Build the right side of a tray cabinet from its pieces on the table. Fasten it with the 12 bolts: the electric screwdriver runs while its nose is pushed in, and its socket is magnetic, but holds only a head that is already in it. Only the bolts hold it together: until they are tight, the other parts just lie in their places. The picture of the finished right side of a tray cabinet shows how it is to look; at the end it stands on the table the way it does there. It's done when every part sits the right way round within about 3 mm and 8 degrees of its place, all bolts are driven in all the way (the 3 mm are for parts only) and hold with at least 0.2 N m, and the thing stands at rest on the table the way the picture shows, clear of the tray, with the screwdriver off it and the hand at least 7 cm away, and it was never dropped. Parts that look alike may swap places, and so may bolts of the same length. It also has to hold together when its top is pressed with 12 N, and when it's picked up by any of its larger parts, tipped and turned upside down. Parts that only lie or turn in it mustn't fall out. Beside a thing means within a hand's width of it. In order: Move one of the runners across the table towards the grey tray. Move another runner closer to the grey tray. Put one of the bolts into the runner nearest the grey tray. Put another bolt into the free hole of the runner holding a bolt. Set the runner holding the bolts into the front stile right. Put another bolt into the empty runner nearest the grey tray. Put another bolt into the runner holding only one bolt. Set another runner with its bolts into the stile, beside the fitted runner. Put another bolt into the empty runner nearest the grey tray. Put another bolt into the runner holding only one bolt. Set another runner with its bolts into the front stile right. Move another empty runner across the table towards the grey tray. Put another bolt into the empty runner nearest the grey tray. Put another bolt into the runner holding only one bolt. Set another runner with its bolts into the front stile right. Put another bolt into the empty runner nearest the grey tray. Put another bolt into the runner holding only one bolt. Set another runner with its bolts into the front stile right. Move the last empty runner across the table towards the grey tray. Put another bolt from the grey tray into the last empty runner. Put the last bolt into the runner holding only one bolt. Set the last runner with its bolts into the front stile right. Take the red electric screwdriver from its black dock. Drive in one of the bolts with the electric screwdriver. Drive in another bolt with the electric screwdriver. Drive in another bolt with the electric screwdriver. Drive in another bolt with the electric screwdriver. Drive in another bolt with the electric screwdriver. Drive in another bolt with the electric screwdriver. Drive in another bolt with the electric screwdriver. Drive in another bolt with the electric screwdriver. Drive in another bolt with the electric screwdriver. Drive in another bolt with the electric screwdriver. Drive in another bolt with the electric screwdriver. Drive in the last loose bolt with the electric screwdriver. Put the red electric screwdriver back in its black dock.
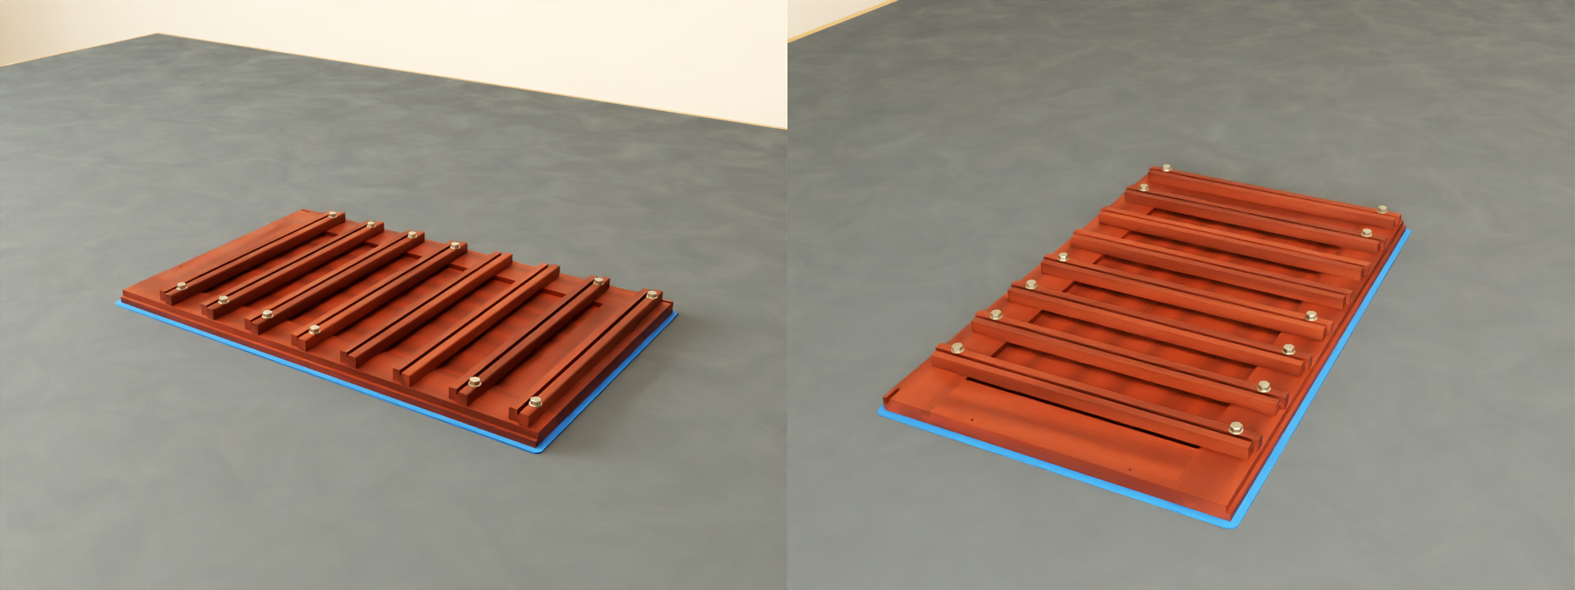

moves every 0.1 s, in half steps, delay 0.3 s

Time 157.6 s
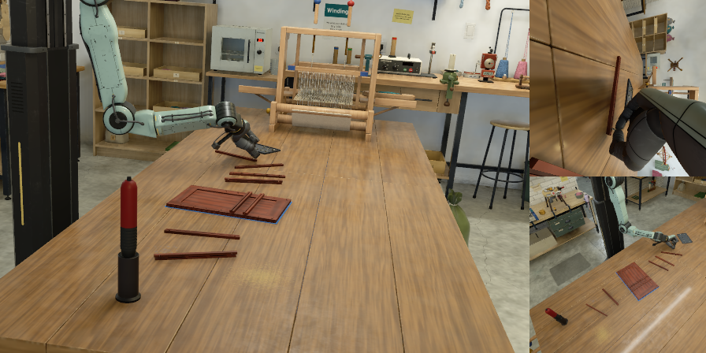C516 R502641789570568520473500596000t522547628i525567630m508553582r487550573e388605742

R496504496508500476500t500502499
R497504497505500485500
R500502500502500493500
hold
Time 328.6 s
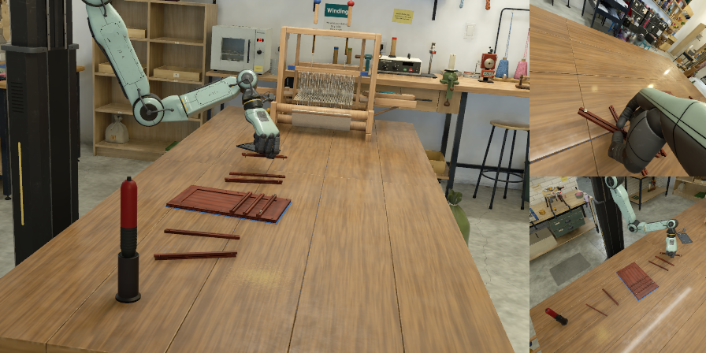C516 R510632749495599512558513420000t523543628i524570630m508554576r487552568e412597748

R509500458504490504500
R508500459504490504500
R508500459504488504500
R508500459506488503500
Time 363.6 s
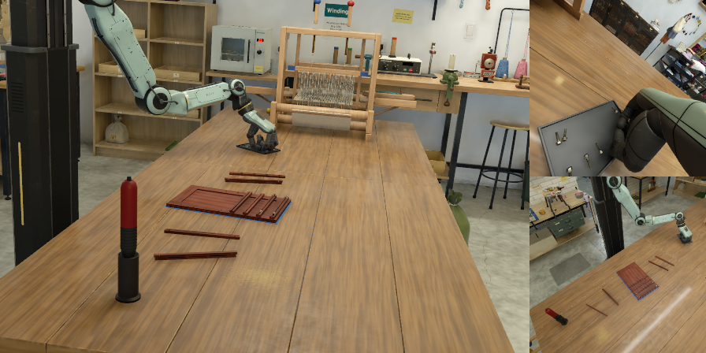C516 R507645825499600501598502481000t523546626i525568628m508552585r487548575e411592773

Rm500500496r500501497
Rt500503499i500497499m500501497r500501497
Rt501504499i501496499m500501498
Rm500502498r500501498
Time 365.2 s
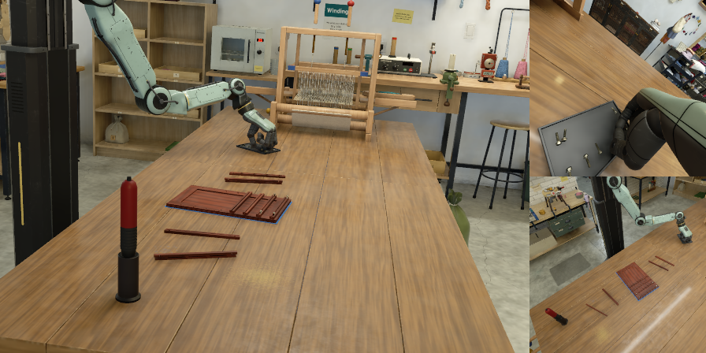C516 R507644825498600501598502481000t523549628i525564630m508553580r487550571e411592773

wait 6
R500498500
R499490496500498503500
R497480489500494506500
R492478466497488514500
R486478442494478525500
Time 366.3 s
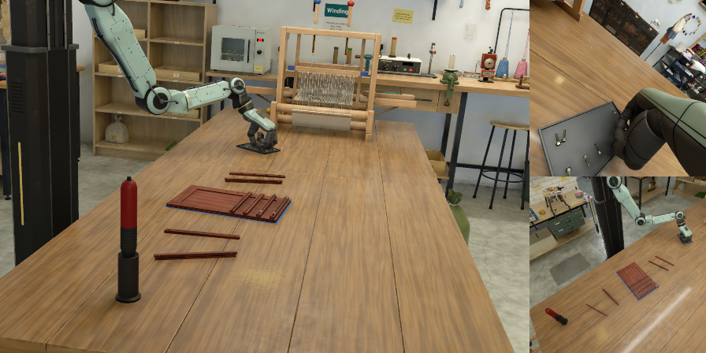C516 R507644825498600501598502481000t523549628i525564630m508553580r487550571e411592772

R482476423495470532500
R479474415499462537500i500497498
R477480412505458534500t500503499m500500499r500501499
R475486413508454528500i501496498m500500498
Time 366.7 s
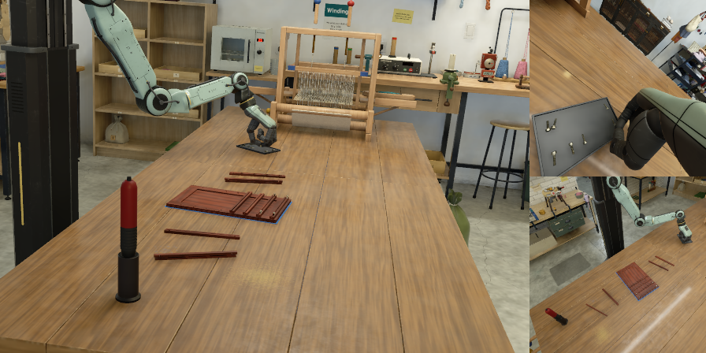C516 R505639818488599498599512490000t523549628i525564630m508553581r487550571e412593769

R472492413512450524500t501504498m500501497r500501498
R472496413516450520500m500501497r500501498
R472500416521450513500i501496498r500501498
R472504419522450506500r500501498
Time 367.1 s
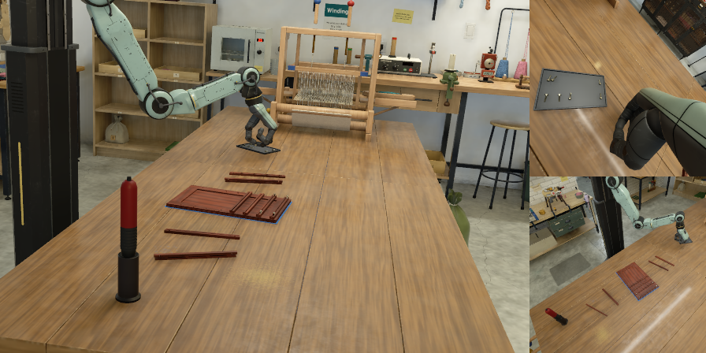C516 R499635797465593492590535526000t522549628i525564629m508553579r487551571e416594757

R472510422525452501500m500500499
R472516424528454495500
R471522426527454488500
R473526429526456484500
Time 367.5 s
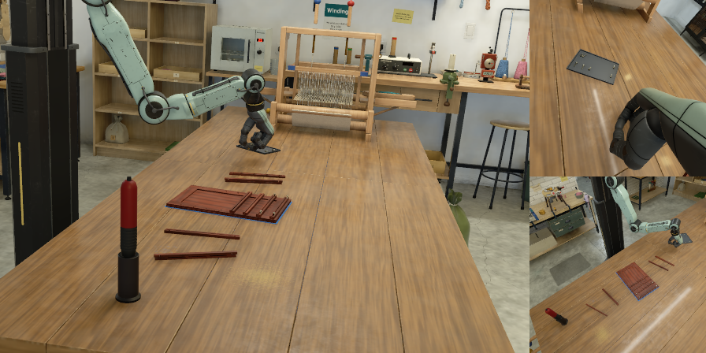C516 R493635779462592492570534563000t523549628i526564630m508554577r487552568e414597746

R476530437524462482500
R481530449520468484500
R488528467512480489500
R495526486504492496500t500504498
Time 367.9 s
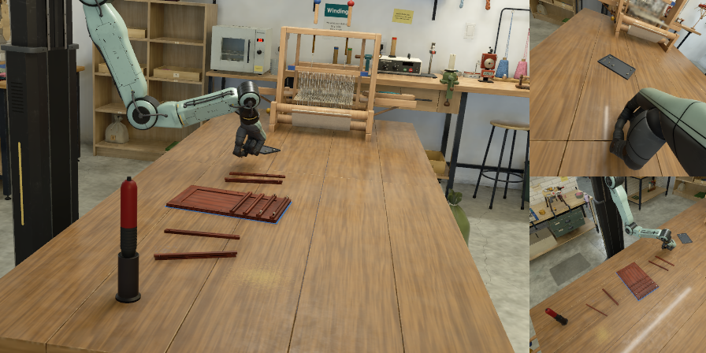C516 R488639765472596499549515586000t523549628i526564630m508554576r487552568e409599739

R497518497t500501499i500499499
Rt500499500i500501500
R500500500
Rt500499500i500501500
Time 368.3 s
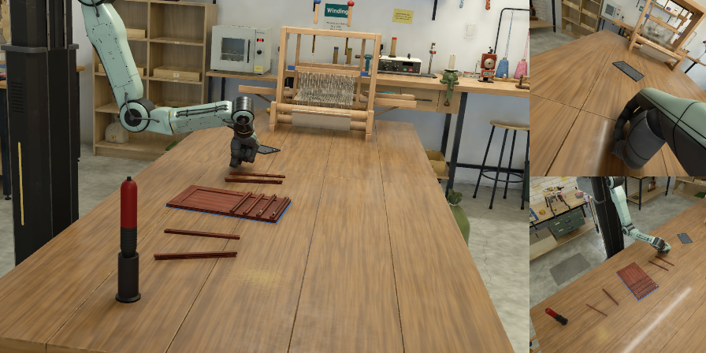C516 R485646758480598506535501594000t523549628i526564630m508554576r487552568e405600736

Rt500497500i500503500m500499503r500499502
Rt500495501i499505501m500499507r500498506
hold
Rt500497501i499503501m500500507r500499507
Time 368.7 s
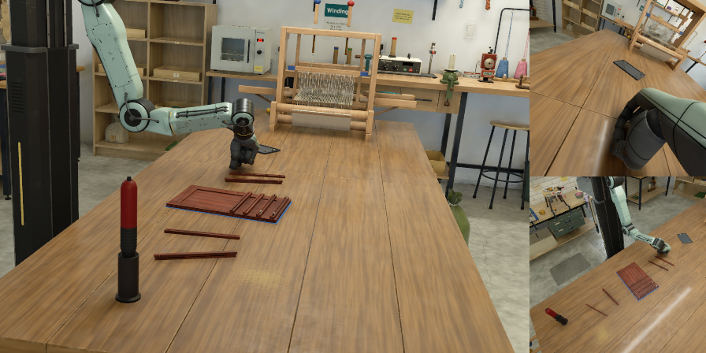C516 R485646758480598506535502594000t523548628i526565630m508554576r487552568e405600736

Rm500500507r500499506
Rr500499505
Rm500500502
Rm500500501
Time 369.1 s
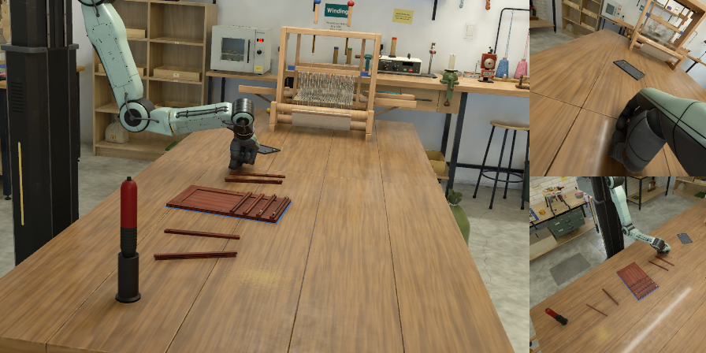C516 R485646758480598506535502594000t523544629i525570630m508553584r487550575e405600736

R501498499
R504496499
R506496497
R507498496
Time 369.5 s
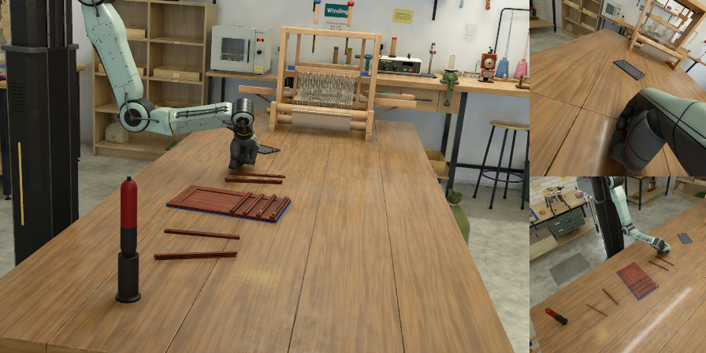C516 R485646758480598506535502594000t523543629i525570631m508553589r487549579e405600736

hold
Rm500500501r500500501
hold
hold
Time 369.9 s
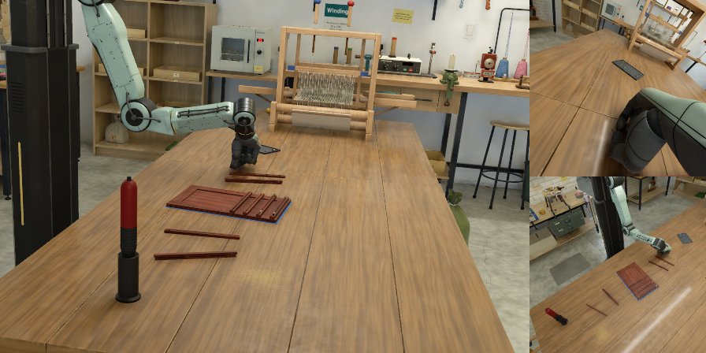C516 R486645757480598506535502594000t523543629i525570631m508553589r487549579e407600735

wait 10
R500500500500498500500
R500502503500490500500
R500504503500482500500
R500504503500482500500
R500502503500490500500
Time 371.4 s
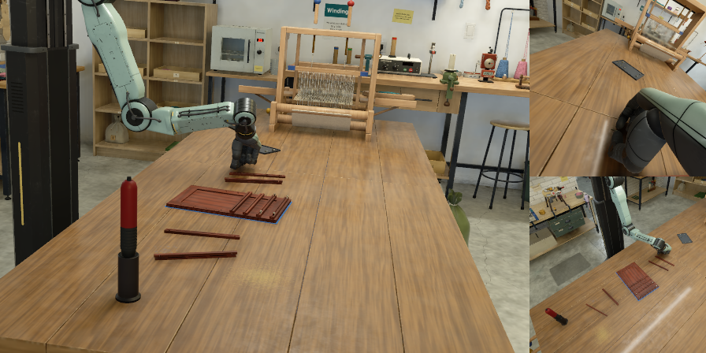C516 R486645757480598505532502595000t523543629i525570631m508553590r487549580e408599735

R500500500
Rt500499500
hold
Rt499499500
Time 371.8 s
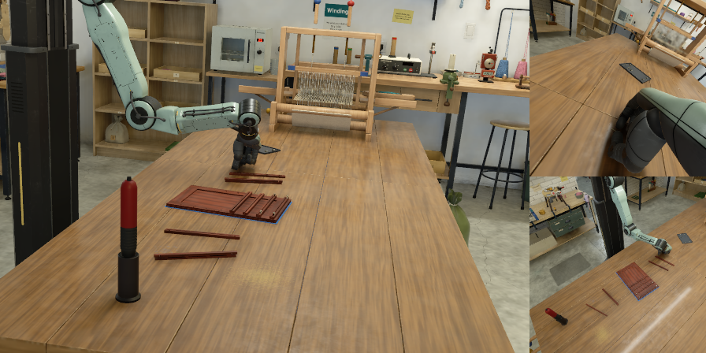C516 R486646758480598503524502597000t523543629i525570631m508553590r487549580e410598735

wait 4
Rt500501500i500499500
hold
Rt500503499i500498499m500500497r500500498
Ri500498499m500499496r500500496
hold
Ri500499500m500500496r500500496
Ri500499500r500500497
Rt500501500m500500497r500501497
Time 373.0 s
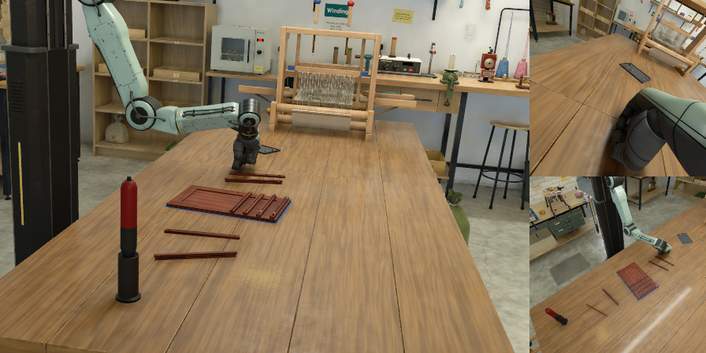C516 R486646758480598503524502597000t522545628i525568630m508552587r487549577e410598735

Ri500499500m500500498
hold
Rt500501500i500499500
hold
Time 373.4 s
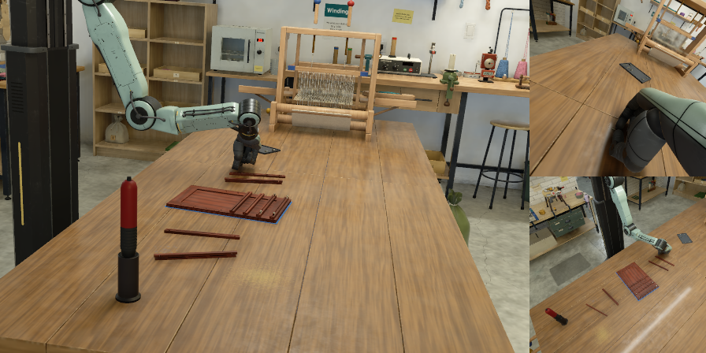C516 R486646758480598503524502597000t522545628i525567630m508552583r487549574e410598735

hold
Rt500501500
hold
hold
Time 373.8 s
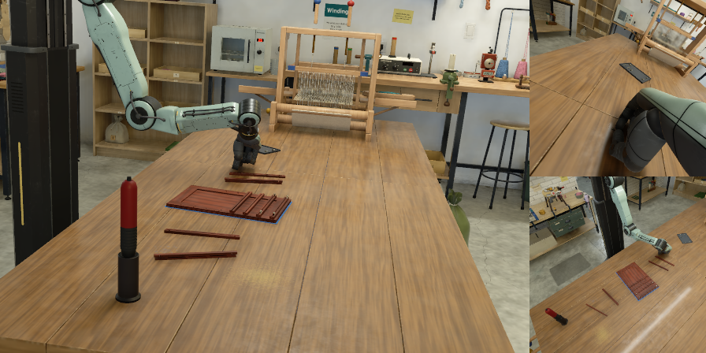C516 R486646758480598503524502597000t522546628i525567630m508552582r487550573e410598735

Ri500498499
hold
hold
hold
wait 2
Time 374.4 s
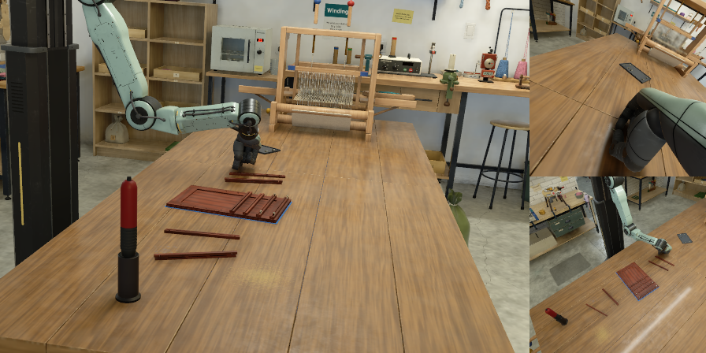C516 R486646758480598503524502597000t522546628i525567630m508552582r487550573e410598735

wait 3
R500498500
R499488499
R499476496500498497500
R499470487502492487500t500502499
R498470480503486475500
R496472470505482462500
